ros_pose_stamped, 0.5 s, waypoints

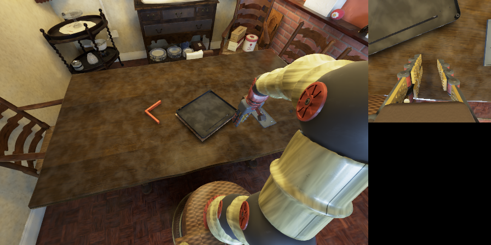R 431 -217 881, 13 -3 -99, 14 -99 5, 33. Base. Camera 44 174 1522, 56 -13 -82, -22 -97 0
pose: {position: {x: 0.4306, y: -0.2175, z: 0.8807}, orientation: {x: 0.995, y: 0.073, z: 0.066, w: 0.019}}
gripper: {position: 0.0331}
base: {forward: 0.0000, left: 0.0000, turn_left: 0.000}

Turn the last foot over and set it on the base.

pose: {position: {x: 0.4506, y: -0.3419, z: 0.8770}, orientation: {x: 0.966, y: -0.254, z: 0.051, w: 0.000}}
gripper: {position: 0.0330}
base: {forward: 0.0000, left: -0.0001, turn_left: 0.000}
